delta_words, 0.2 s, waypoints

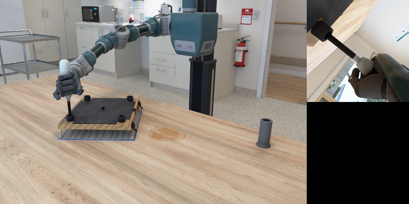R -357 291 959, -68 10 -72, 73 14 -67, 0, tips 35 64 102, 20 38 67, 5 37 67, -10 33 63, -22 32 59. Base. Camera 472, 0 32 95, 100 1 0

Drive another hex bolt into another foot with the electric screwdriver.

R down 3 tipaway 0t499500500i501508490m500508493r498509492l500508490 B500500500
